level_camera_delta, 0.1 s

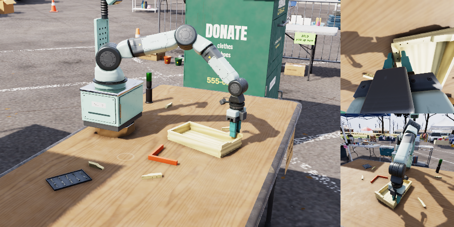R 312 713 1734, 0 100 0, -65 0 -76, 23. Camera 770, 1 34 94, 100 -2 0

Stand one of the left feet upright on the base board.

R500493500500500500500
